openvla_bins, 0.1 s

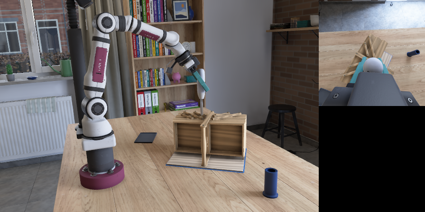R 192 -78 1192, 59 77 24, 9 23 -97, 33. Camera 523, -6 -97 -23

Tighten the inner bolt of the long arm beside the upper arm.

128 130 128 128 128 128 2
